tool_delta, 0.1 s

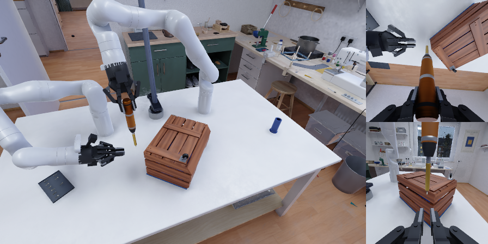R -261 631 543, 91 25 34, 36 -5 -93, 12. L -191 407 571, 24 88 -42, 88 -1 48, 31. Camera 807, 2 64 77, 100 -3 0

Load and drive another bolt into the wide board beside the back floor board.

R476495463502479490497 L509531489500500500470
